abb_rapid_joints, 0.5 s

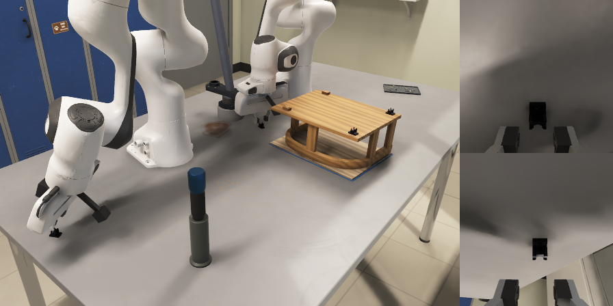R joints -32 22 -41 148 -46 14 -56, 153 -781 54, -36 -21 -91, 50 -87 0, 28. L joints 57 17 12 157 -32 7 -102, 145 -1 33, 0 0 -100, -38 -93 0, 27. Camera 939 -1093 620, -58 67 -47, 76 65 0
T_ROB_R: MoveAbsJ [-32.5,22.3,-41.3,148.5,-45.7,13.8,-56.3], vmax, fine, tool0;
T_ROB_R: g_MoveTo 28.3;
T_ROB_L: MoveAbsJ [56.8,17.1,12.3,157.3,-31.9,7.1,-101.6], vmax, fine, tool0;
T_ROB_L: g_MoveTo 27.5;

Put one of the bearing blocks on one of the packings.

T_ROB_L: MoveAbsJ [61.6,21.3,6.8,155.2,-35.6,4.5,-97.9], vmax, fine, tool0;
